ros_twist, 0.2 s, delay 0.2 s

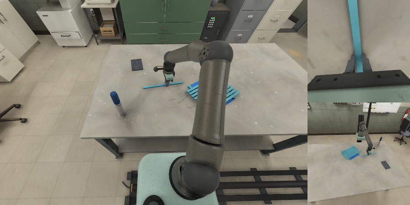R 638 39 12, 0 1 -100, 99 16 0, 16. Base. Camera 5 149 672, 57 -1 -82, -2 -100 0

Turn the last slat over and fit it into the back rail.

twist: {linear: {x: 0.002, y: 0.000, z: 0.035}, angular: {x: 0.00, y: 0.00, z: 0.00}}
gripper: {position: 0.000}
cmd_vel: {linear: {x: 0.000, y: 0.000}, angular: {z: 0.00}}
